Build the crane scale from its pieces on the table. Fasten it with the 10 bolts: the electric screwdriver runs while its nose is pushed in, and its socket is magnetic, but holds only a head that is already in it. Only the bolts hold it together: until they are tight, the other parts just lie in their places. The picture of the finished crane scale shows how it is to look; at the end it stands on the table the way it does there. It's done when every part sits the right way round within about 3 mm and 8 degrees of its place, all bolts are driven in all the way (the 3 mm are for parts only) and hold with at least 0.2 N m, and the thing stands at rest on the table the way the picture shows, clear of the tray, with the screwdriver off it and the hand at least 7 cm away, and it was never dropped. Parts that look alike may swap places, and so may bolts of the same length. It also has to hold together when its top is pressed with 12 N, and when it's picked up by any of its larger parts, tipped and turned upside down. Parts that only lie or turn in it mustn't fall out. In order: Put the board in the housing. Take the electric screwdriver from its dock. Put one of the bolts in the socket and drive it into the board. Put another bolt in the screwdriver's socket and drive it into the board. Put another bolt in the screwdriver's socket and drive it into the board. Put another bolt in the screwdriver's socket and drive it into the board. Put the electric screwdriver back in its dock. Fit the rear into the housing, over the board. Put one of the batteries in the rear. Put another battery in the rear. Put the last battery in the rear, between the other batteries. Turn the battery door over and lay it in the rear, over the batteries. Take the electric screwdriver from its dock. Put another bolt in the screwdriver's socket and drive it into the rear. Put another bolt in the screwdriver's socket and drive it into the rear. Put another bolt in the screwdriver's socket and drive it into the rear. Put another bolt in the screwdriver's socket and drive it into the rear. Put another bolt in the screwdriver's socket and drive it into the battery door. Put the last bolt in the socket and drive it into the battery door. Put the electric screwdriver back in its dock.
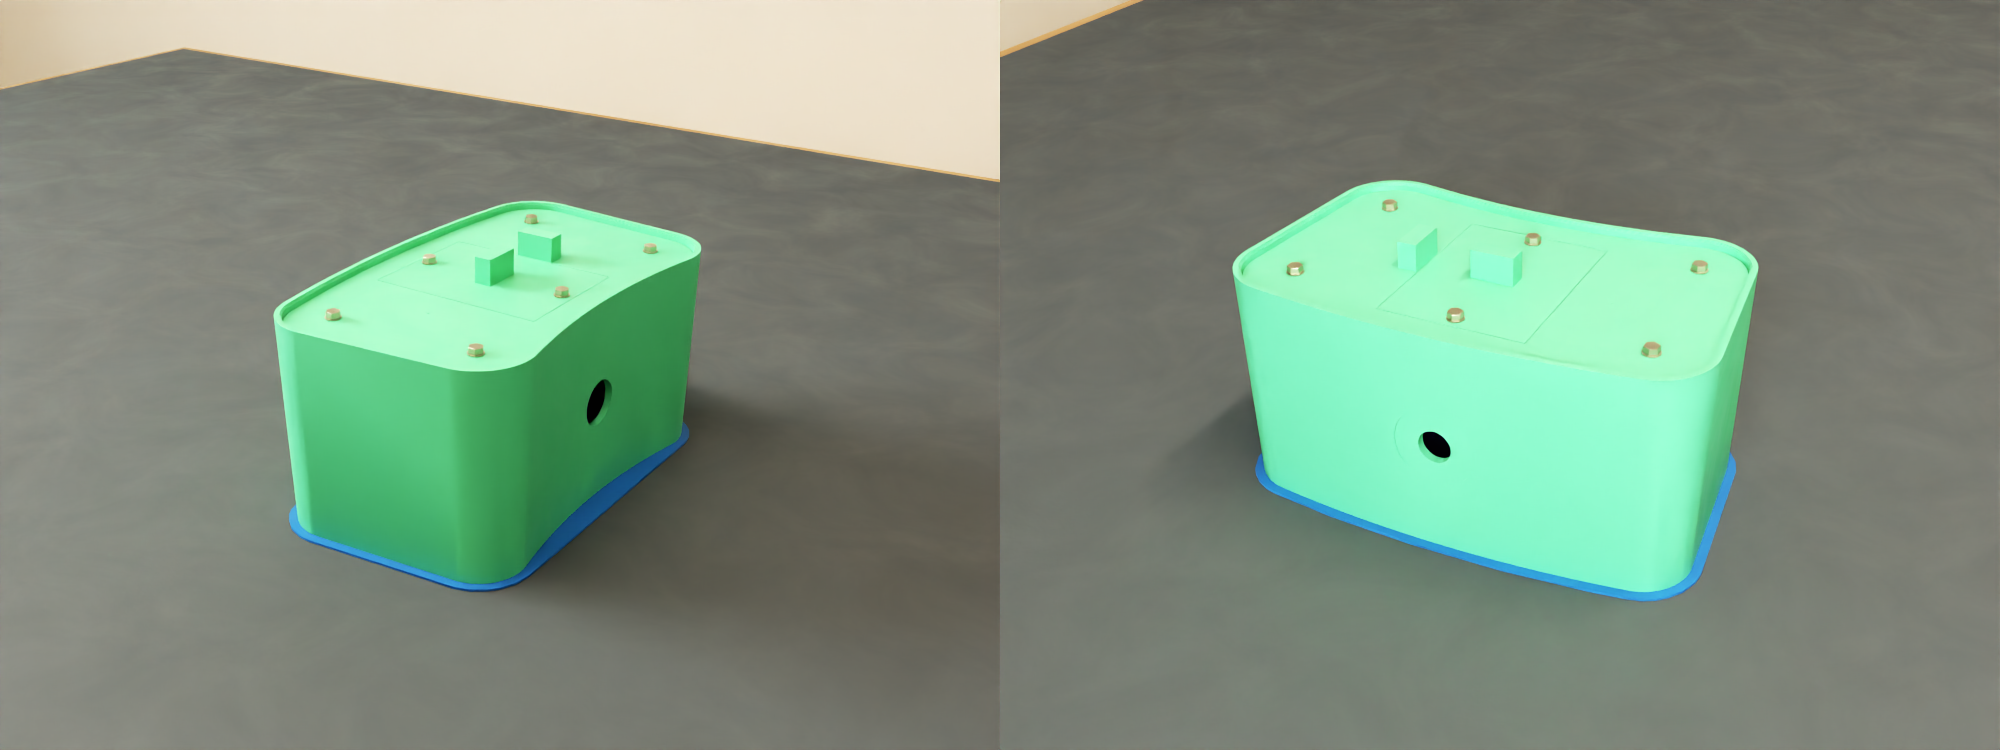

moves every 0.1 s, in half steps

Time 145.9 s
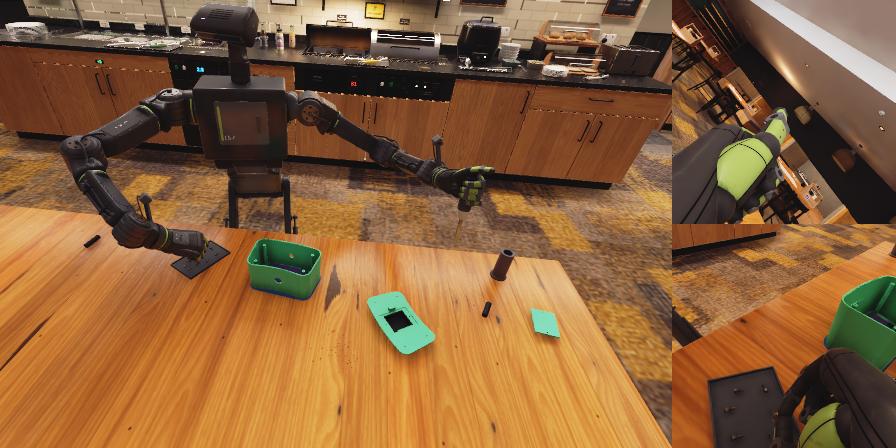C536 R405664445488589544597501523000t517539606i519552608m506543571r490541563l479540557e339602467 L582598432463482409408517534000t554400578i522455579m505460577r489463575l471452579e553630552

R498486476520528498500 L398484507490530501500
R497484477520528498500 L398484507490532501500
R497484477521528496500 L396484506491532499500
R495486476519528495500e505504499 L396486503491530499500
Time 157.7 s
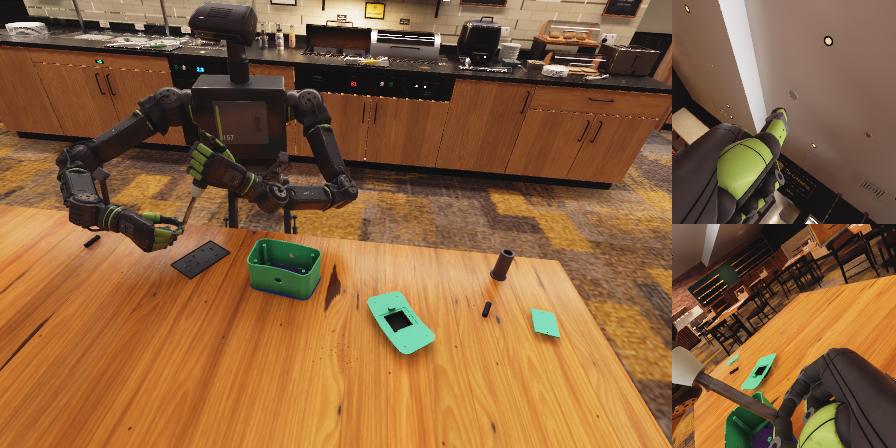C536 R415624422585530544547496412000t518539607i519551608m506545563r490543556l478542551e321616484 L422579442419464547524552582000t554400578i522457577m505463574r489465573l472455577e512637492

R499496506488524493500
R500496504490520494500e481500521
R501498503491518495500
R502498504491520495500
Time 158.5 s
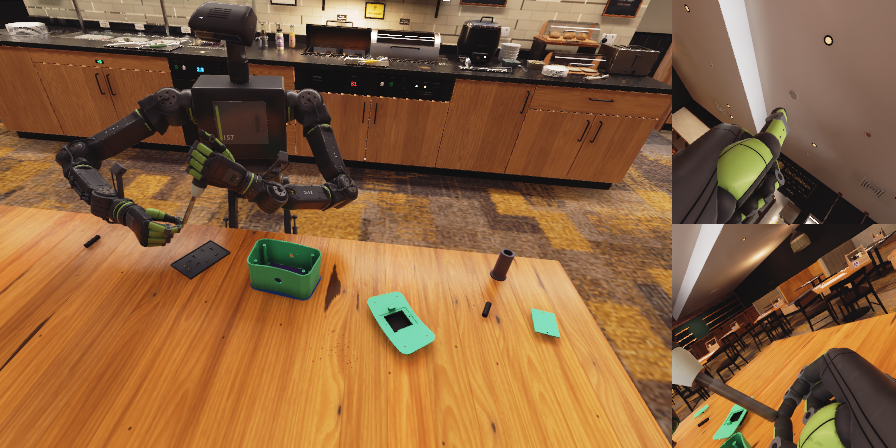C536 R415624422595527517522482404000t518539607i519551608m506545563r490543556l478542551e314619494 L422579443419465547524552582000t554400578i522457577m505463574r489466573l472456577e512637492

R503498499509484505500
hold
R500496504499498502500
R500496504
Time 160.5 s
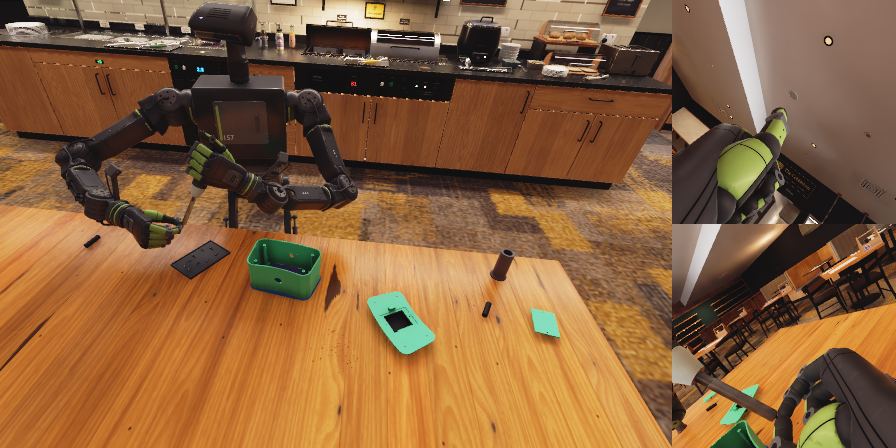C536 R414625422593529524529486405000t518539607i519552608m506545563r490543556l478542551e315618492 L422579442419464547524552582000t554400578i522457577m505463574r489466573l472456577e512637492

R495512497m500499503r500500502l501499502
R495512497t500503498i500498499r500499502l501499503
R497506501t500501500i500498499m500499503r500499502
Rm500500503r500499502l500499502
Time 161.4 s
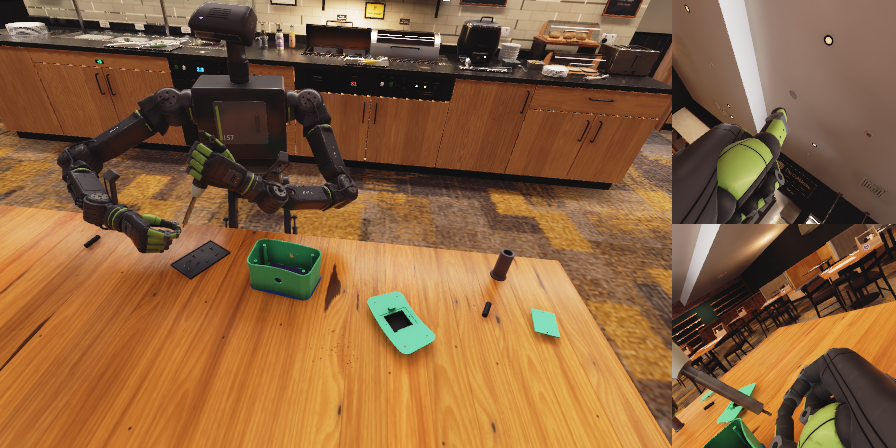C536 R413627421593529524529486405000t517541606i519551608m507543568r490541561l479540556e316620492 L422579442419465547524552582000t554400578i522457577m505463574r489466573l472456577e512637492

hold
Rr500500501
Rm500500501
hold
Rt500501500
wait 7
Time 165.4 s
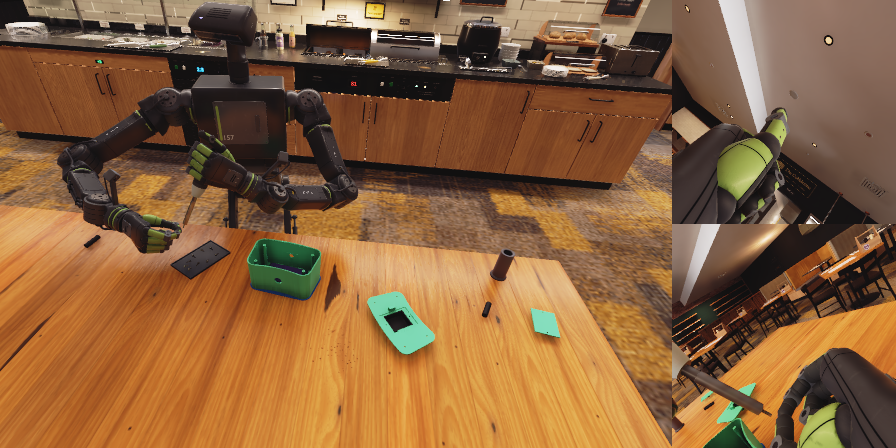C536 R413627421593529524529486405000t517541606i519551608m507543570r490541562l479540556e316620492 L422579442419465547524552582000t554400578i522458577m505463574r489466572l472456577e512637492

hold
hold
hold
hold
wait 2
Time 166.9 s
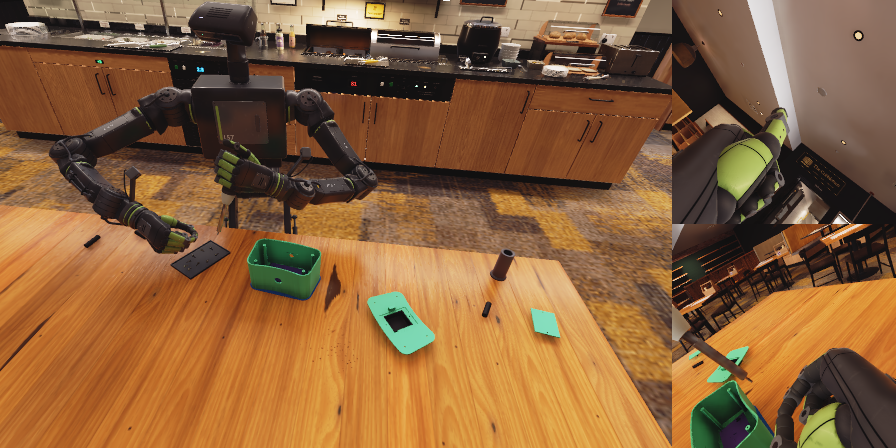C536 R420634426583546532538496407000t517541606i519551608m507543570r490541562l479540556e317612487 L436582439412470537522543588000t554400578i522458577m505464574r489466572l472456577e528631497

R535524523505490531500 L588536473516486477500e583438537
R535524523504490533500 L584536473515486479500
R534524525504490533500e531462460 L581534473515486479500e560440536
R533524527505490531500 L581534476516486477500
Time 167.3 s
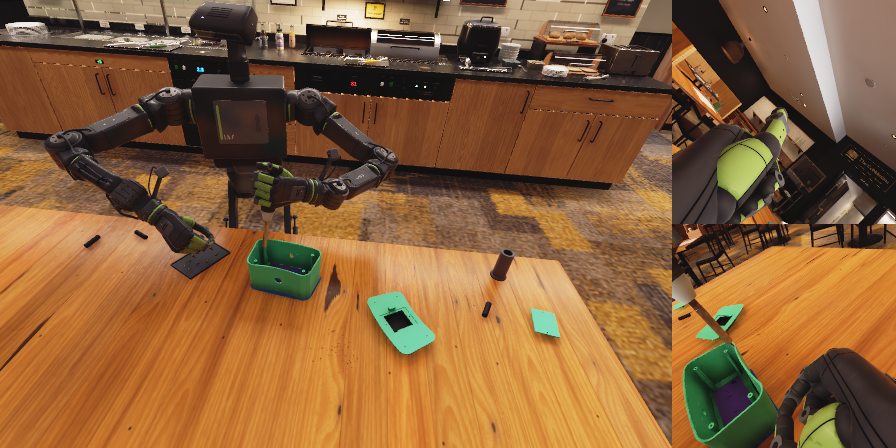C536 R428641432565564541544512411000t517541606i519551608m507543570r490541562l479540556e322604479 L456592431404482522517525595000t554400578i522458577m505464574r489466572l472456577e544619506

R533526527505490531500 L579540480515486479500e545440534
R533528527505490531500 L567554481513488482500
R531530523505490531500 L549568485508490486500
R525532517504490528500 L524584491505494491500
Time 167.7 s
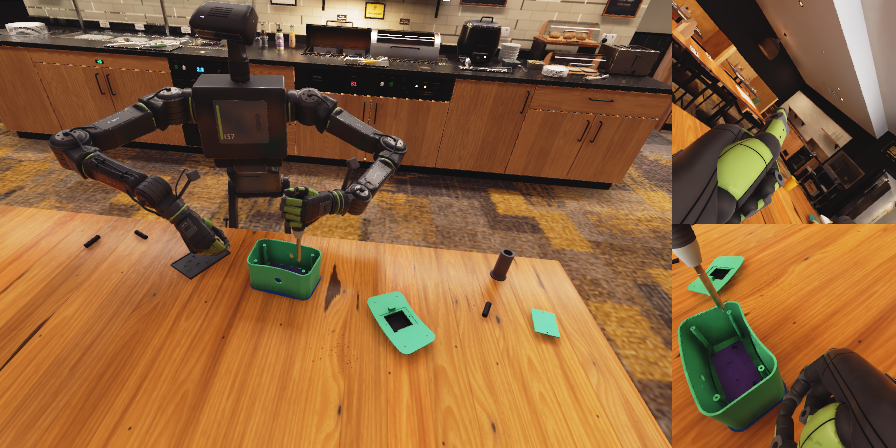C536 R433648437548574548547525415000t517541606i519551608m507543570r490541562l479540556e331599471 L469603427401491513512516598000t554400578i522458577m505464574r489466572l472456577e550611512

R518528513502492524500 L505588499
R508516510501496514500 L496576502
L495558504
L495530504
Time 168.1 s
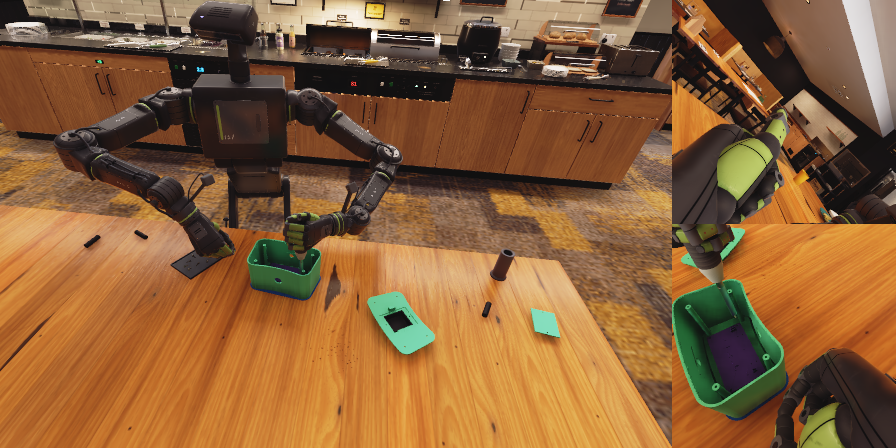C536 R436652438537578550546531417000t517541606i519551608m507543570r490541562l479540556e337597467 L470622426401492512511514598000t554400578i522458577m505464573r489466572l472456577e548619513

hold
L499496502
hold
hold
hold
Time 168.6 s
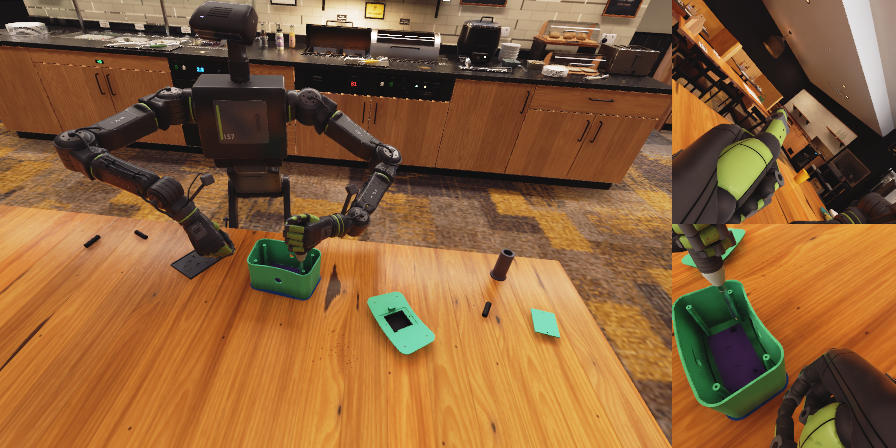C536 R436652438537578550546531417000t517541606i519551608m507543570r490541562l479540556e337597467 L470622426401492512511514598000t554400578i522458577m505464573r489466572l472456577e548620513

hold
hold
hold
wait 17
L495498504
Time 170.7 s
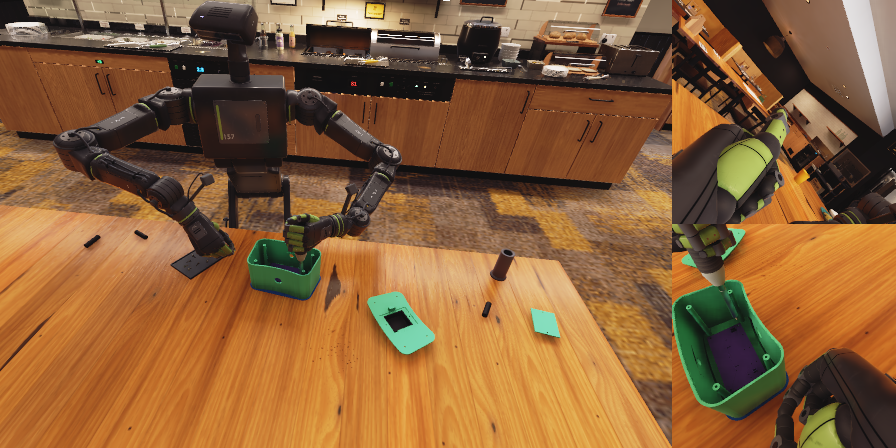C536 R436652438537578550546531417000t517541606i519551608m507543570r490541562l479540556e337597467 L470622426401492512511514598000t554400578i522458577m505464573r489466572l472456577e548620513

L493502508
L492504509
L493502508
L493502508
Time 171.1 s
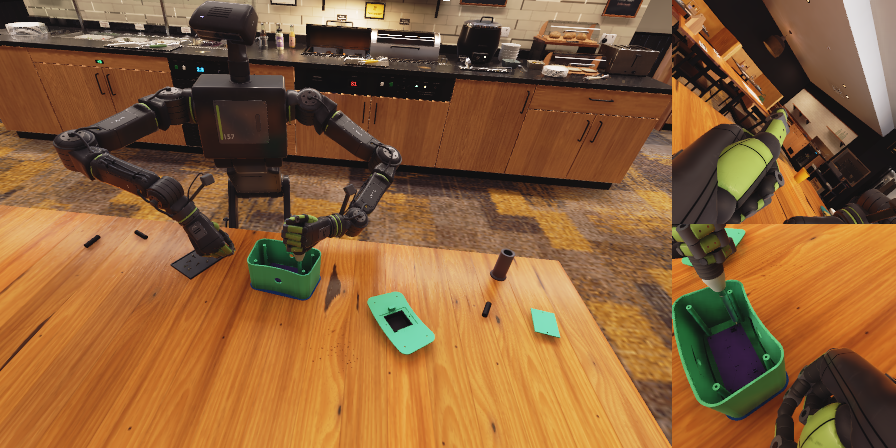C536 R436652438537578550547531417000t517541606i519551608m507543570r490541562l479540556e337597467 L469623427401492512511514598000t554400578i522458577m505464573r489466572l472456577e547621513

L497504505
L501504503
L502502501
L503502499
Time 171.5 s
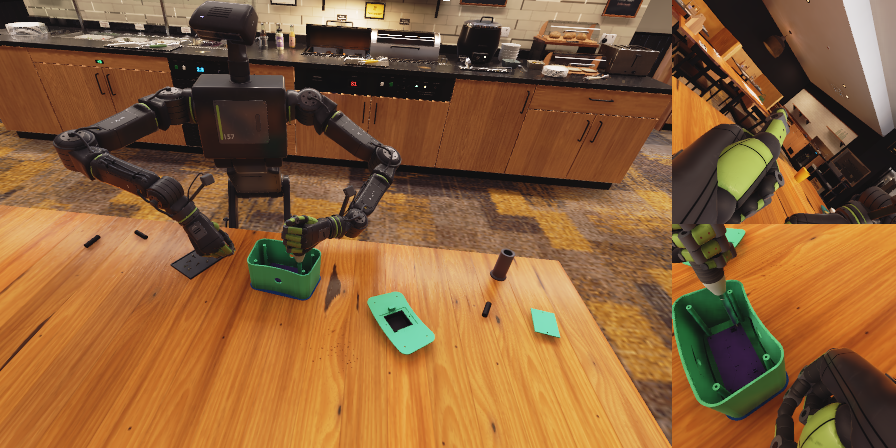C536 R436652438537578550546531417000t517541606i519551608m507543570r490541562l479540556e337597467 L469625428401492512511515598000t554400578i522458577m505464573r489466572l472456577e547621514

L502502501
L501500503
L501500503
L499502502501500498500
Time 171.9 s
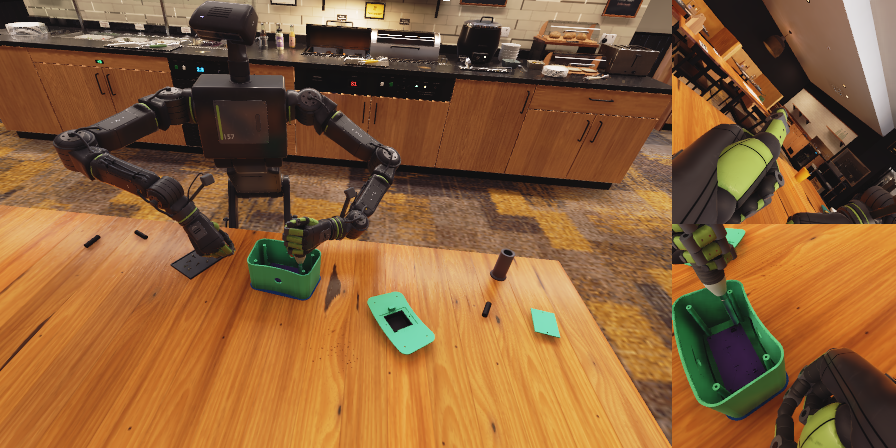C536 R436652438537578550546531417000t517541606i519551608m507543570r490541562l479540556e337597467 L469626428401492512511515598000t554400578i522458576m505464573r489466572l472456577e547621514

hold
hold
hold
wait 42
L498502503
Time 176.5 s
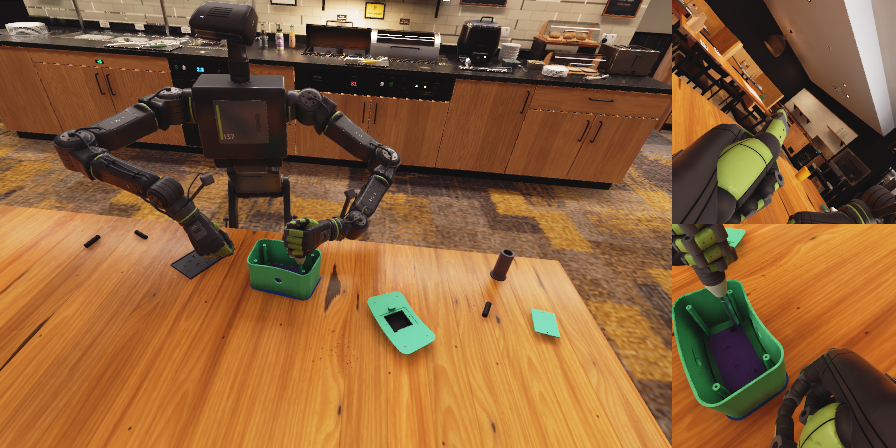C536 R436652438537578550546531417000t517541606i519551608m507543570r490541562l479540556e337597467 L469626427401492512511514598000t554400578i522458576m505464573r489466572l472456577e547622514

L498508503
L499510502
L499512502502500501500
hold
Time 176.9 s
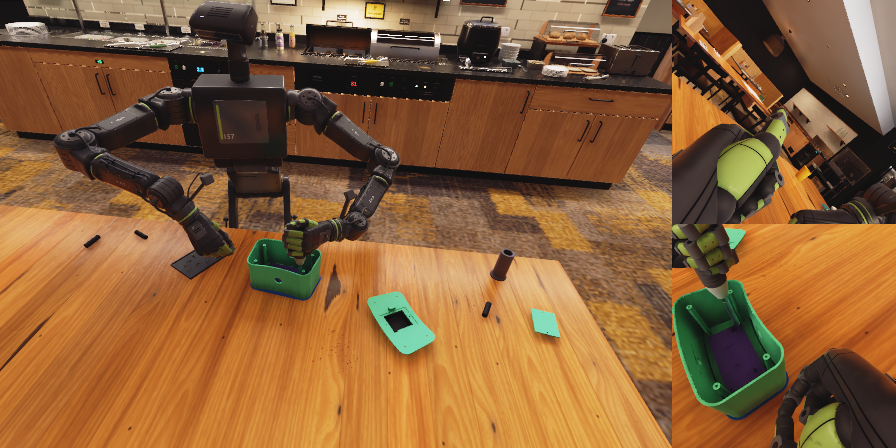C536 R435652438537578550547531417000t517541606i519551608m507543570r490541562l479540556e337597467 L469627428401492513511515598000t554400578i522458576m505464573r489466572l472456577e547622513

L499508502503500502500l500501498
hold
hold
hold
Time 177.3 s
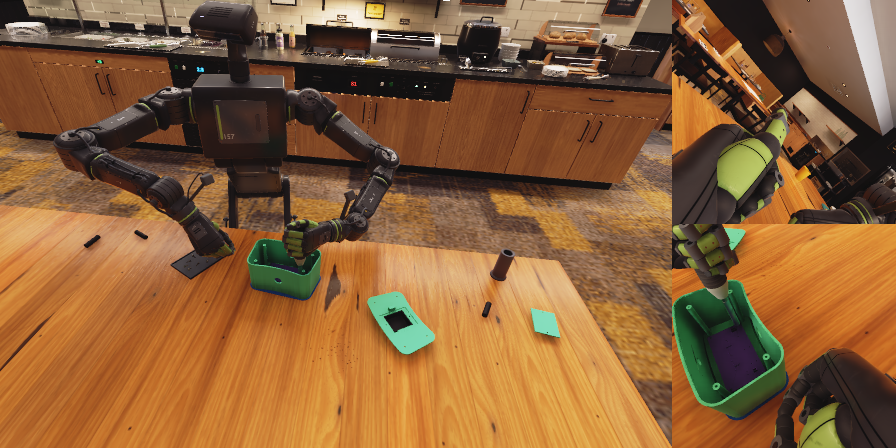C536 R436652438537578550547531417000t517541606i519551608m507543570r490541562l479540556e337598467 L469628428401492513511515598000t554400578i522458576m505464573r489466572l472456577e547622513

hold
R499498502500496500500
R492502509495474501500t500499500i500500499m500500501r500500501l500500501 L499508502
R483508518490450501500t500496500i499505499m500500502r500500502l500500502 L499510502
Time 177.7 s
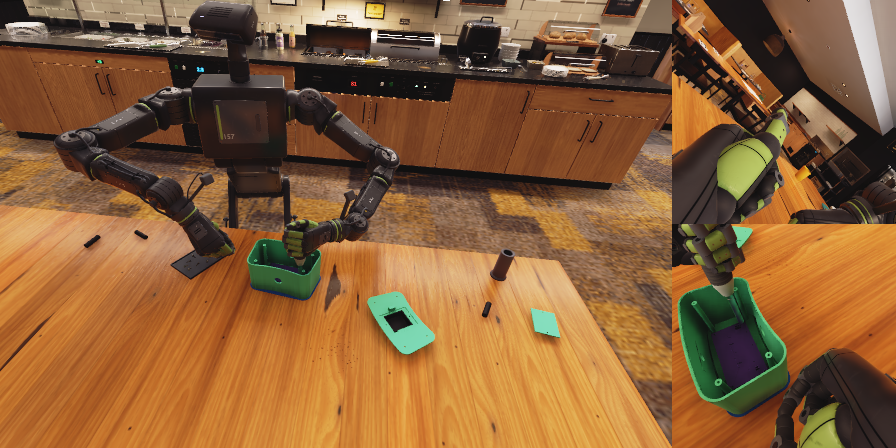C536 R435652439533579552553530421000t517541606i519551608m507543570r490541562l479540556e337598467 L469628428401492513512515598000t554400578i522458576m505464573r489466572l472456577e546622513

R477512523487438499500t500494501i499508500m500499503l501499503e504514500
R474510524486436496500m500500502r500500502
R474510524485434494500m500500502r500500502l500500502
R474512524485434494500
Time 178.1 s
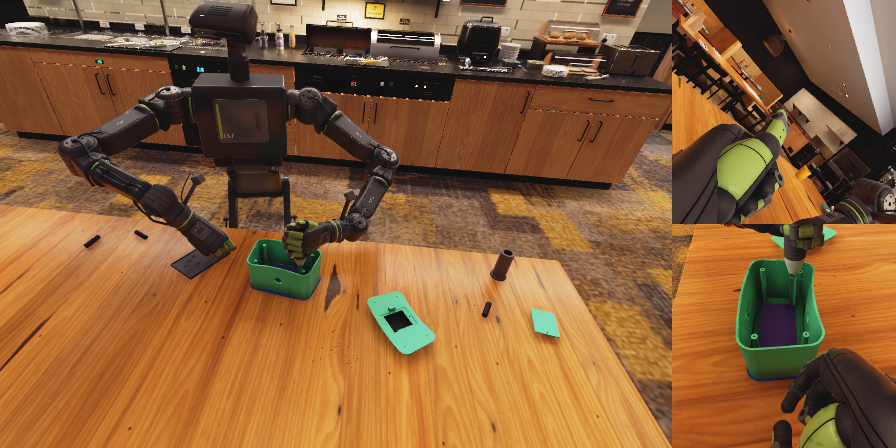C536 R428656444509584553585521452001t517535607i518559608m507543573r490541565l479539559e338602467 L469628427401492513512515598000t554400578i522458576m505464573r489466572l472456577e546622513

R474510524486434492500t500499500m499501502 L499510502
R474510524489436491500
R475510527489436491500e513508494
R475510527487434490500 Le500506500
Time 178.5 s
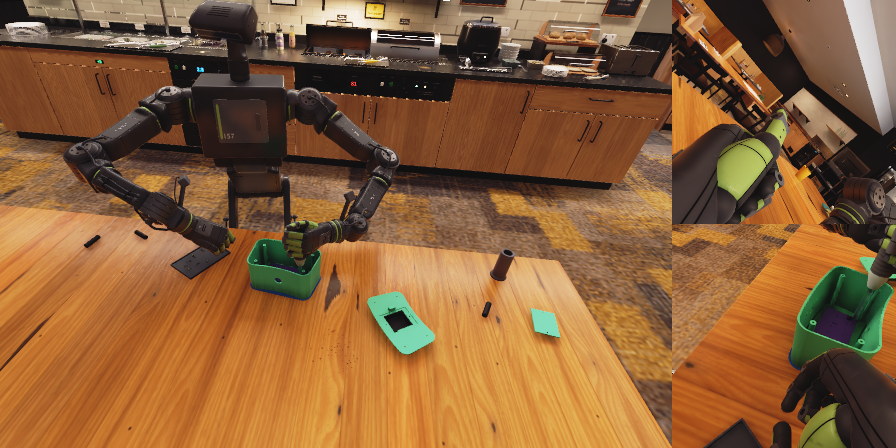C536 R422659449490589544599513497002t517534607i518560608m506544574r490541566l479539560e341606467 L469628427401492513512515598000t554400578i522458576m505464573r489466572l472456577e546623513

R473510526487434490500 L500508504
R471510525488436488500
R470512527490436489500 L499510502
R472510528491434488500 L499510502i500500496
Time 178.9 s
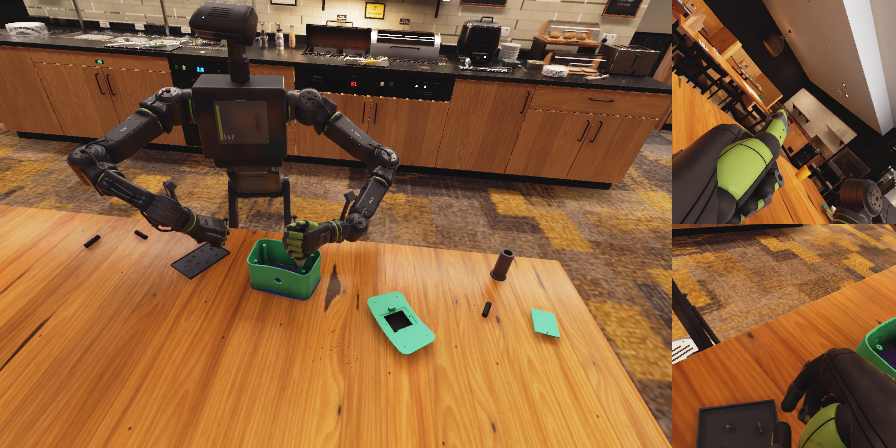C536 R416661454479594528589507544002t517534607i518560608m506544574r490541566l479539560e343608466 L469628427401492513512515598000t554400578i522458576m505464573r489466572l472456577e546622513

R472512528493434489500
R470512527494436487500e506502497
R470514524496436486500
R472520520499436486500
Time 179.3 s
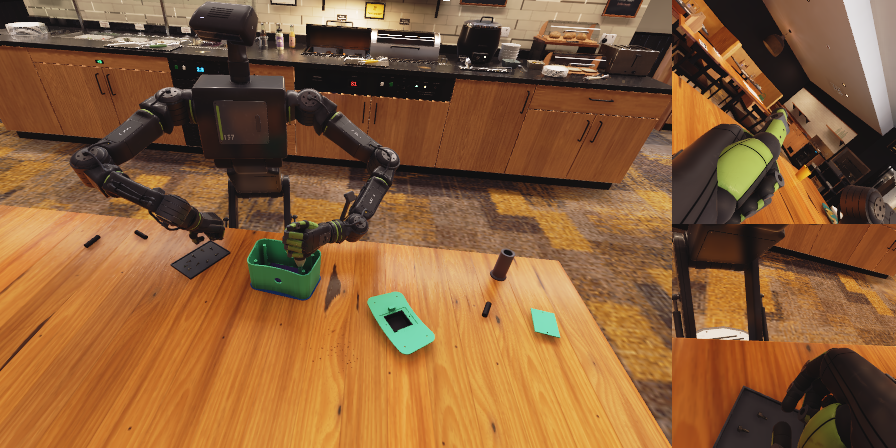C536 R409664459479597512558502582002t517534607i518560608m506544574r490541566l479539560e344609466 L469628428401492513512515598000t554400578i522459576m505464573r489466572l472456577e547623513

R481534517502448489500 L499510502
R491544511501464494500
R497532505499482497500
R499510502
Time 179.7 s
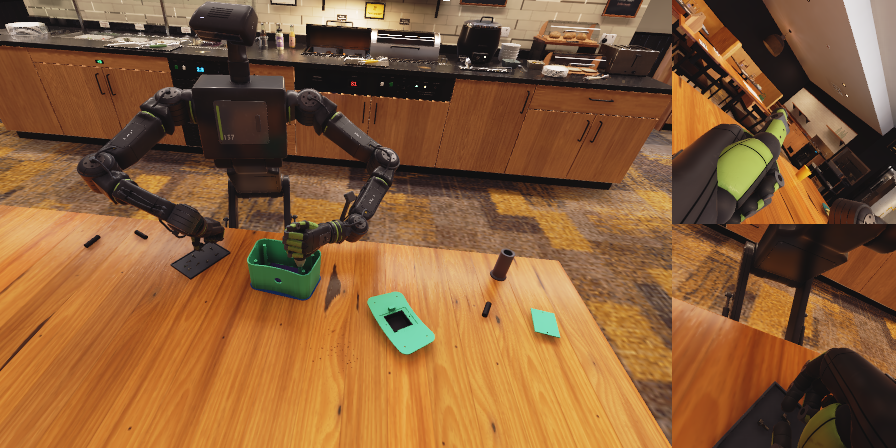C536 R407672461482598507532499595002t517534607i518560608m506544574r490541566l479539560e347613466 L469629427401492513512515598000t554400578i522459576m505464573r489466572l472456577e546623513

R499500502500500500500 L498510503
hold
hold
hold
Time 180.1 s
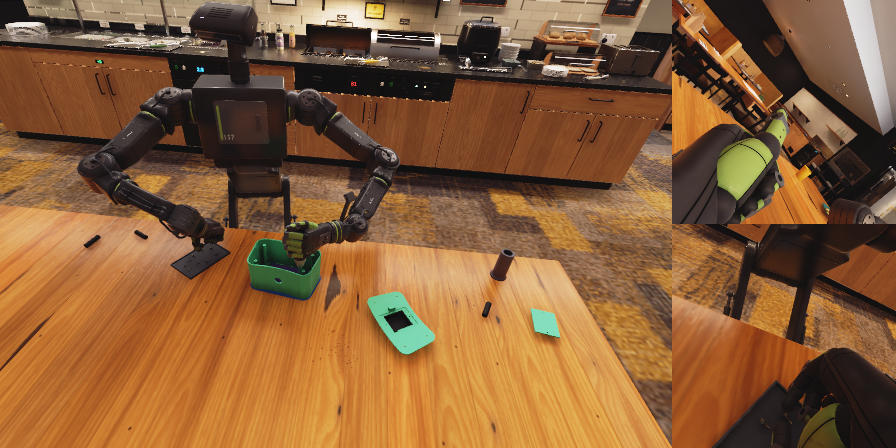C536 R407673461482598507532499595002t517534607i518560608m506544574r490541566l479539560e347613466 L469629428401492513512515598000t554400578i522459576m505464573r489466572l472456577e546623513

hold
L499510502
hold
hold
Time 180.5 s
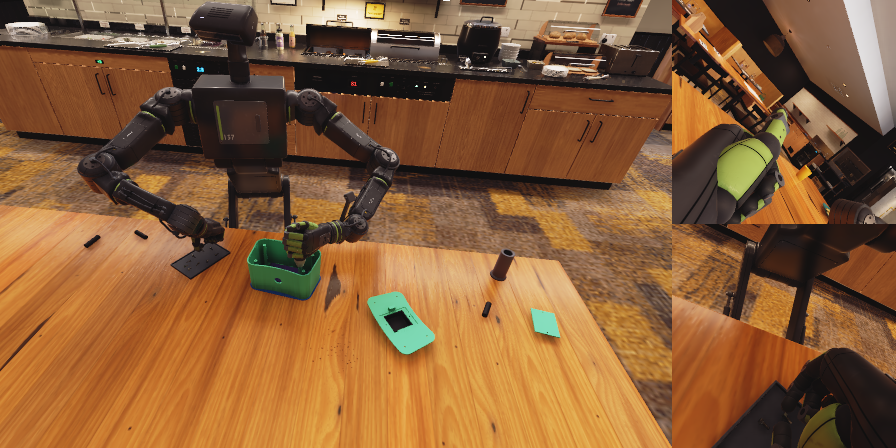C536 R407673461482598507532499595002t517534607i518560608m506544574r490541566l479539560e347613466 L469629427401492513511515598000t554400578i522458576m505464574r489466572l472456577e546623513

hold
hold
hold
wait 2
L498506503
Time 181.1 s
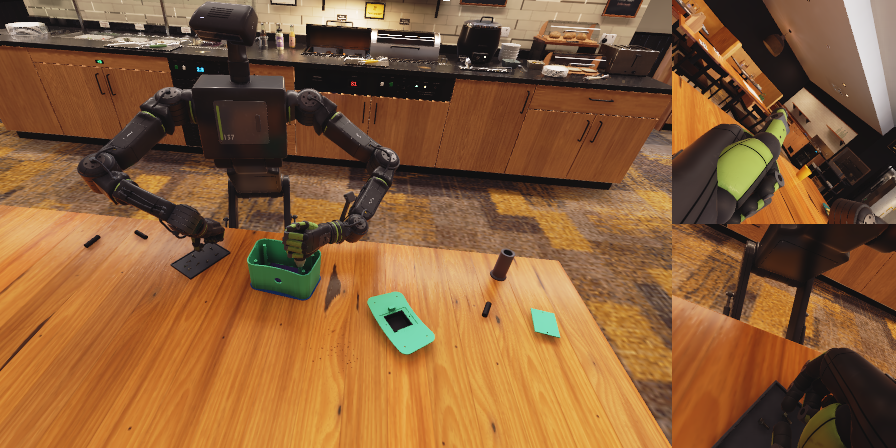C536 R407673461482598507532499595002t517534607i518560608m506544574r490541566l479539560e347613466 L469629427401492513512515598000t554400578i522459576m505464573r489466572l472456577e546623513

L498500503503500499500
L499468502501500498500
L499424502
L500390500
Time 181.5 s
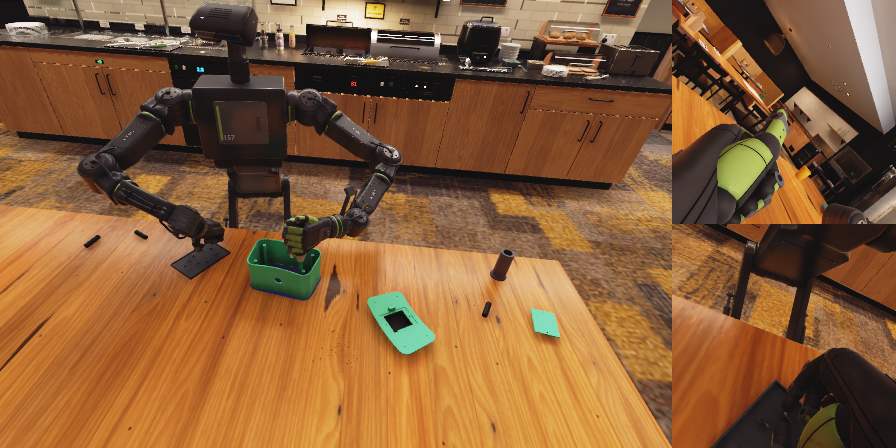C536 R407673461482598507532499595002t517534607i518560608m506544574r490541566l479539560e347613466 L469621427401493513512514598000t554400578i522459576m505464573r489467572l472457577e548619513

L499390502
L499422502
L499466502
hold
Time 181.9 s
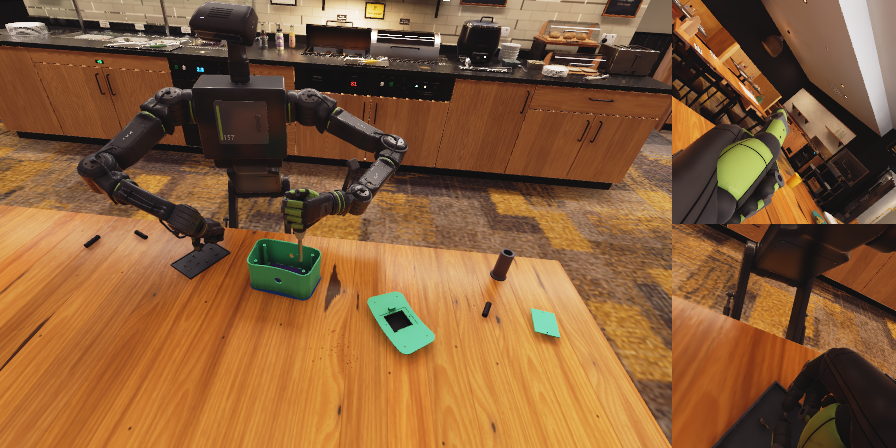C536 R407673461482598507532499595002t517534607i518560608m506544574r490541566l479539560e347613466 L469605427401493513512514598000t554400578i522459576m505464573r489467572l472457577e551611513

hold
hold
hold
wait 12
R496500502
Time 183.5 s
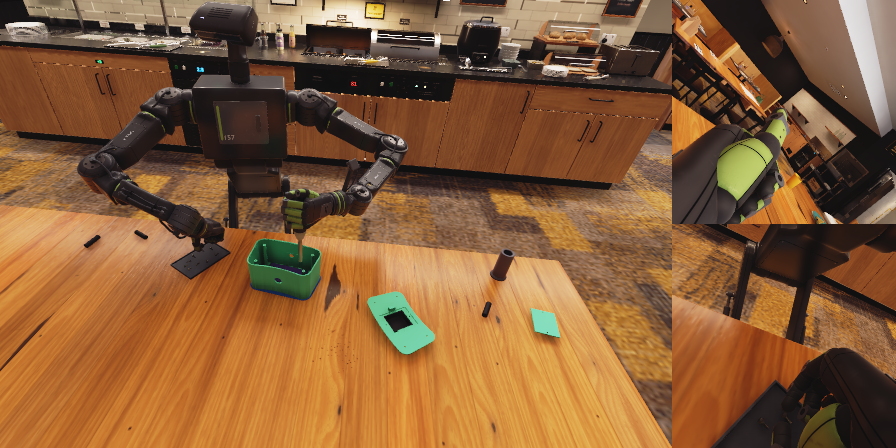C536 R407673461482598507532499595002t517534607i518560608m506544574r490541566l479539560e347613466 L469605427401492513512514598000t554400578i522459576m505464573r489467572l472457577e551611513

R494504503
R494508503
R494508503501500498500
R492508505
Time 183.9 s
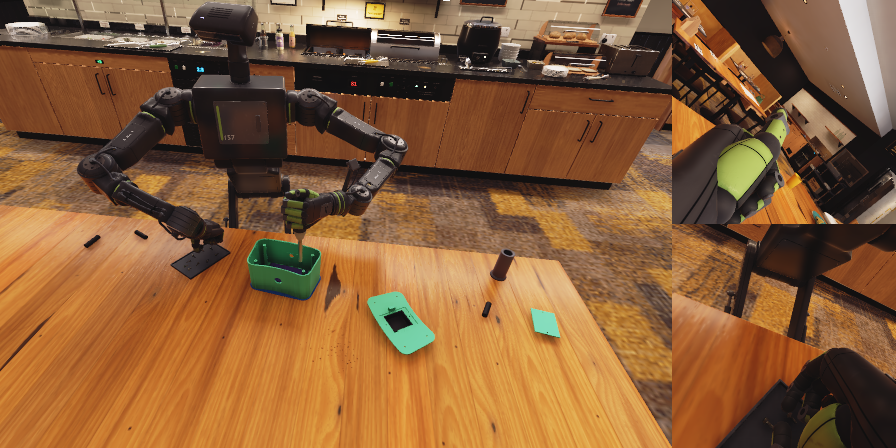C536 R406674462482598507532499595002t517534607i518560608m506544574r490541566l479539560e346614467 L469605427401492513512514598000t554400578i522459576m505464573r489467572l472457577e551611513

R494508503
R495508501
R496510502e500498500
R498510503
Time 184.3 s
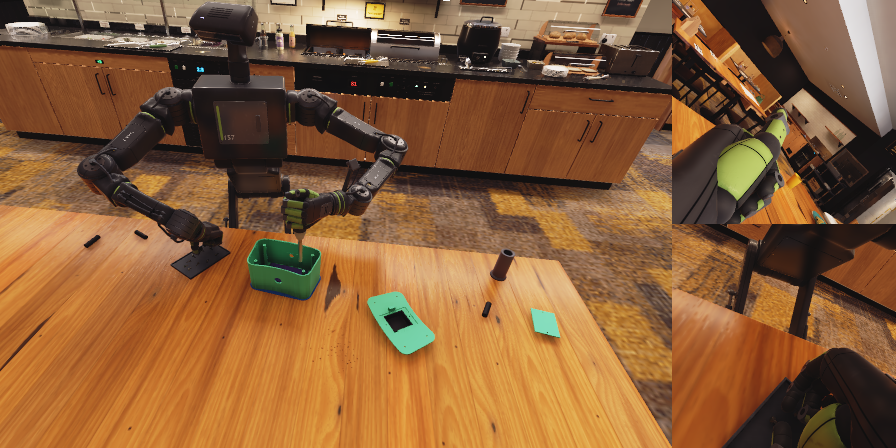C536 R405677462483598508532498595002t517534607i518560608m506544574r490541566l479539560e345615467 L469605427401493513512514598000t554400578i522459576m505464573r489467572l472457577e551611513

R499508502
R499508502
R499508502
R499508502
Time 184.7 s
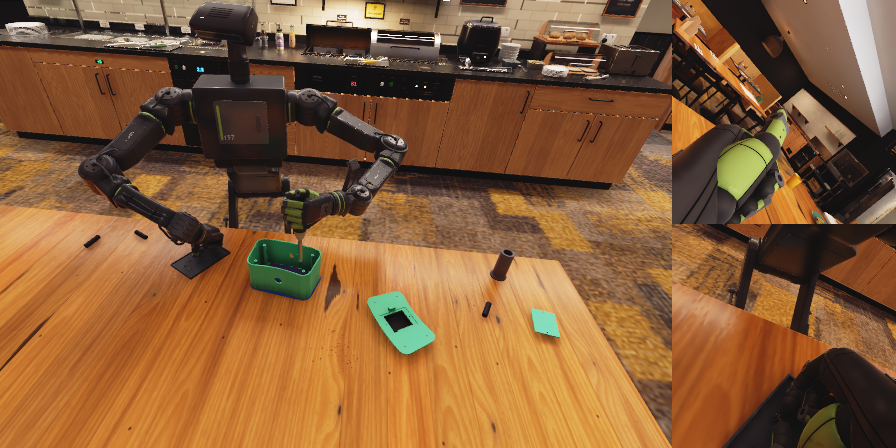C536 R405679462483598508532498595002t517534607i518560608m506544574r490541566l479539560e346616467 L469605427401492513512514598000t554400578i522459576m505464573r489467572l472457577e551611513

R499506502
R499498502
hold
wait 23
Rt500505500i500495500
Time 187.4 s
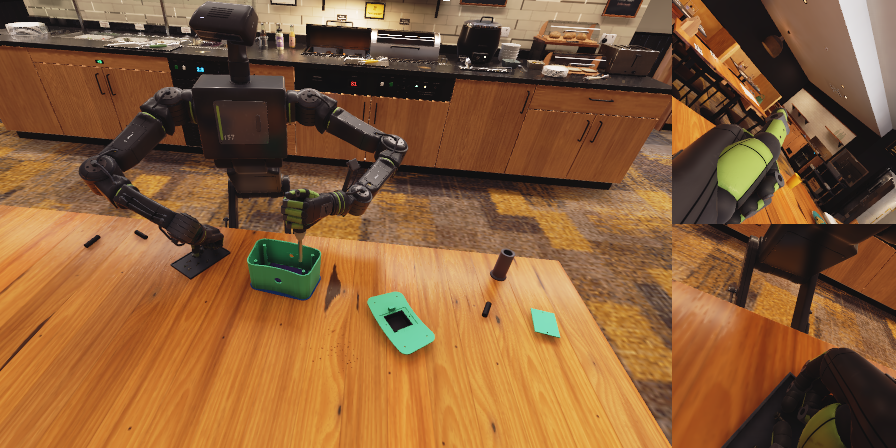C536 R405679462483598508532498595002t517534606i518559608m506544574r490541566l479539560e346616467 L469605427401492513512514598000t554400578i522459576m505464573r489467572l472457577e551611513

Ri501495500
Ri501494500
Ri501494499
hold
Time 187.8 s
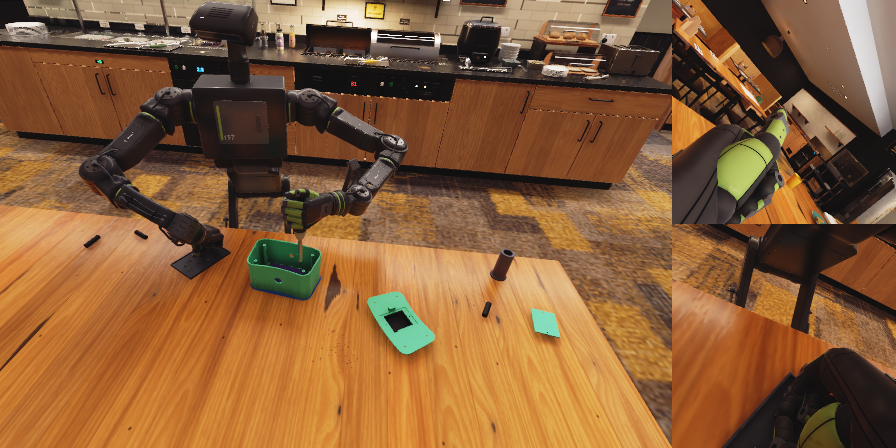C536 R405679462483598508532498595000t517539606i519553608m506544574r490541566l479539560e346616467 L469605427401492513512514598000t554400578i522459576m505464573r489467572l472457577e551611513

R499500502t500503500
Rt500500499m500500499
R498502503m500500498r500500498l500500498
Rm500500497
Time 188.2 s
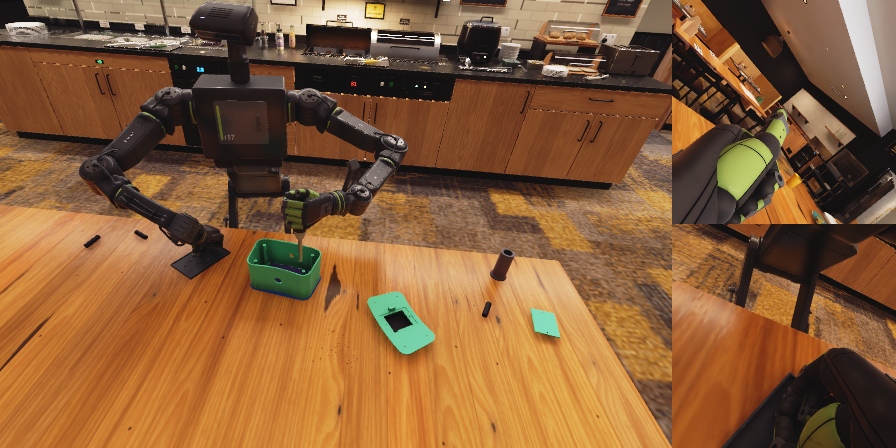C536 R405680462483598508532498595000t518539606i519552608m506544573r490541565l478539559e346616467 L470605427401492513512514598000t554400578i522459576m505464573r489467572l472457577e551611513

Ri500499499r500500498l500500498
Rm500500498r500500498
Rl501500499
hold
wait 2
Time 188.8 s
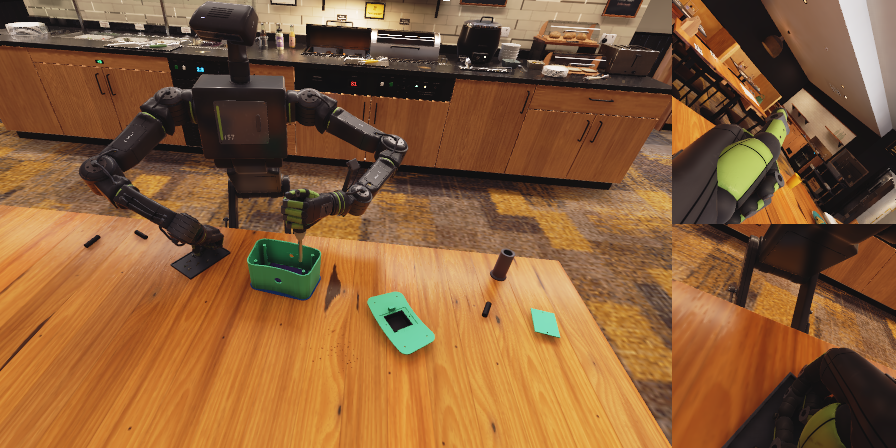C536 R405680462483598508532498595000t517538606i519552608m506544571r490541562l479539557e346616467 L470605427401492513512514598000t554400578i522459576m505464573r489467572l472457577e551611513

hold
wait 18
R497490501500502500500 L492490505498500499500
R498462496501506503500 L479472508496504502500
R498442487505518508500 L460456513492508509500
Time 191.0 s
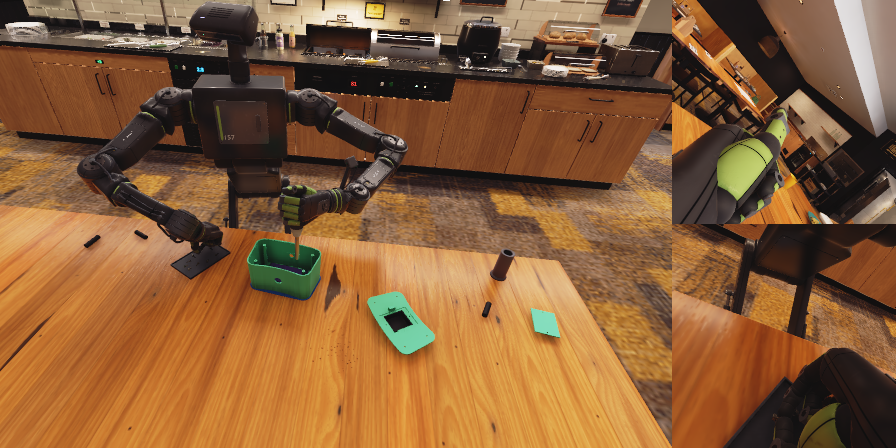C536 R405674461481598509535498594000t517538606i519552608m506544571r490541562l479539557e345615467 L467602428402490515513516598000t554400578i522459576m505464573r489467572l472457577e551611512

R499446469511540516500 L434450521486510515500
R500458456519556523500 L417454526483512518500
R503466451524562521500 L412458527482514519500
R503472451529562517500e517492491 L415458526483514520500
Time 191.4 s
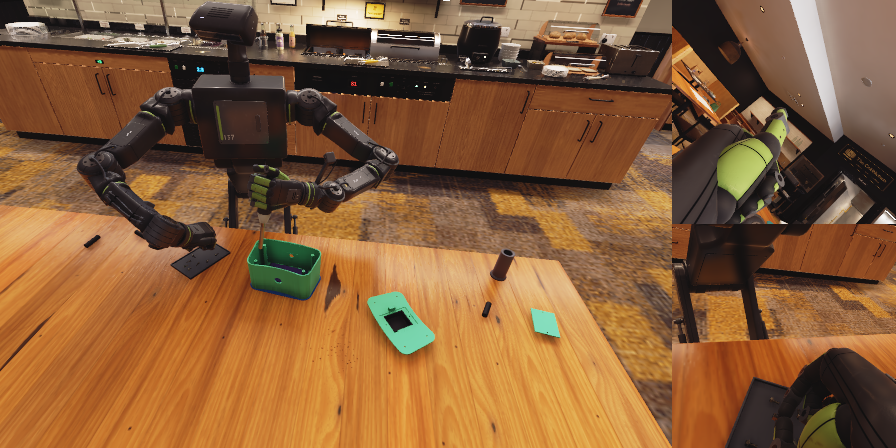C536 R405666454475592530567494574000t517538606i519552608m506544571r490541562l479539557e348612465 L452593433405480525519529594000t554400578i522459576m505464573r489467572l472457577e544618505

R500474453531562514500 L416456527482516522500
R498474452531562511500 L416456527481516521500
R496474451533560508500 L416458527482514519500
R496474451534560506500 L419462527484512519500
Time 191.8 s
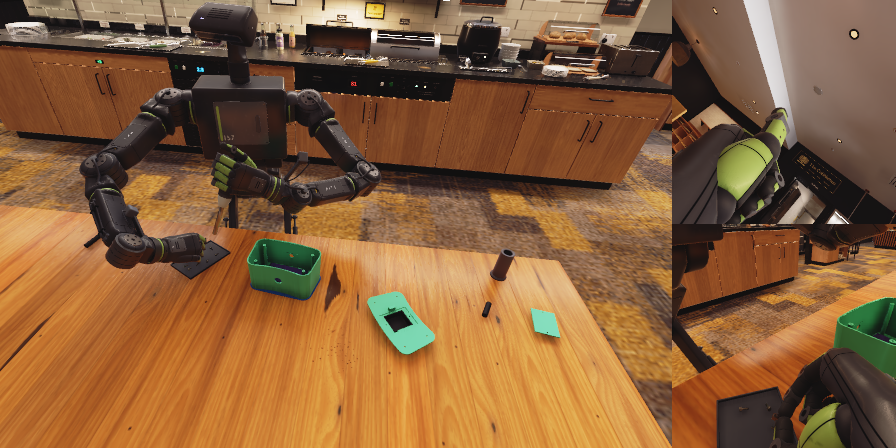C536 R406659442493576564595486527000t517538606i519552607m506544571r490541562l479539557e350612464 L431583440414469540523546586000t554400578i522459576m505464573r489467572l472457577e529627495

R497474454534562506500 L433468523485510517500
R496476456535562504500e492504505 L453474516488508512500
R496476456535560504500 L479486508
R498476457534560502500e472518516
